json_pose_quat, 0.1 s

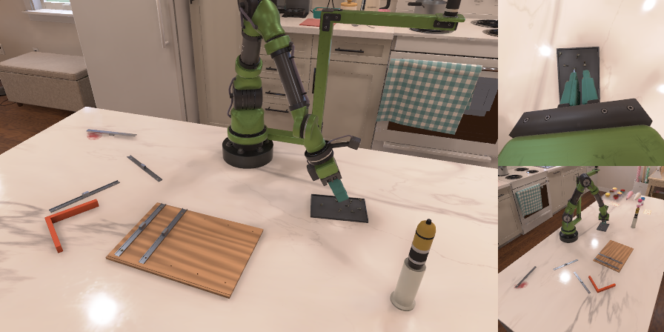R 194 327 54, -8 48 -87, 95 29 7, 11. Camera 988 351 632, -79 -28 -54, -33 95 -1
{"arm": {"position": [0.194, 0.327, 0.054], "rotation": [0.181, -0.568, -0.783, -0.176], "gripper": 0.011}}

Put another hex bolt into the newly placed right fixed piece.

{"arm": {"position": [0.181, 0.337, 0.046], "rotation": [0.196, -0.619, -0.742, -0.169]}}
